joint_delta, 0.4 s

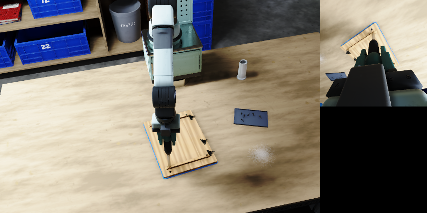R joints 9 50 -3 80 3 51 3, 567 -135 189, 0 0 -100, -26 -97 0, 36. Camera 1352 -247 1173, -70 9 -71, 18 98 -6

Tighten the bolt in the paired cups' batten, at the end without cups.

R500504500498500498500464
